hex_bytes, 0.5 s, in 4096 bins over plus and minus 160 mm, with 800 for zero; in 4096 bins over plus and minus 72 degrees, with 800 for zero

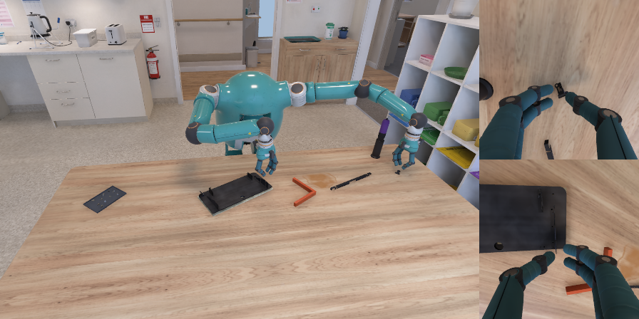R 119 729 1011, 8 99 8, 80 -11 59, 12, tips 0 -15 145, 12 14 146, -12 14 147. L 790 779 1143, 0 100 0, 29 0 -96, 18, tips 0 18 145, 12 -17 146, -12 -17 146. Base. Camera 1586, 0 55 84, 100 0 0

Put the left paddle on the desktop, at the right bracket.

800800800800800800E6C8008008008008008008008008008028218868008007F2DC3800800800800800800800800800800800800
